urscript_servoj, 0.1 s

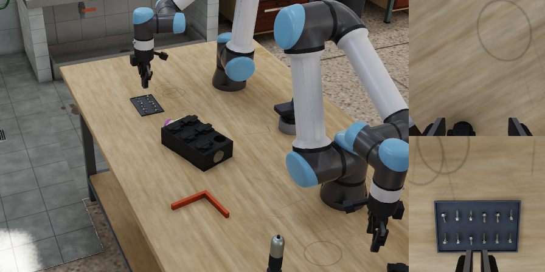R joints -14 -5 132 128 90 -14, 460 -379 871, 2 1 -100, 0 100 1, 8. L joints -90 -20 140 119 90 -120, 195 712 888, 0 -1 -100, -50 -87 1, 64. Camera 1084 1538 1946, -35 -76 -55, -91 41 2
servoj([-0.2438, -0.0890, 2.3080, 2.2301, 1.5645, -0.2464]) # right
rq_move(230) # right
servoj([-1.5734, -0.3496, 2.4366, 2.0764, 1.5664, -2.0977]) # left
rq_move(63) # left

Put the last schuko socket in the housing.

servoj([-0.2423, -0.0884, 2.3070, 2.2293, 1.5664, -0.2450]) # right
rq_move(228) # right
servoj([-1.6766, -0.2454, 2.4035, 2.1557, 1.5684, -2.2533]) # left
